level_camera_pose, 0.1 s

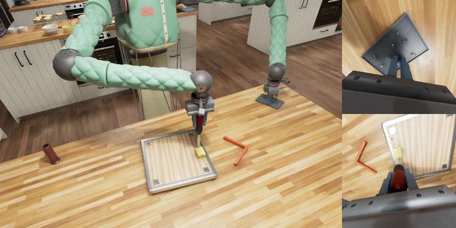R 82 616 678, 0 100 1, -98 0 -20, 32. L 558 804 1061, 0 100 0, -12 0 -99, 10. Base. Camera 821, -4 63 77, 100 7 0
R521654420500600501402500480032 L640701515500600500488500401010 B500500500

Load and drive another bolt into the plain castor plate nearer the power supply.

R521654420500600501402500480000 L640701516500600500488500401010
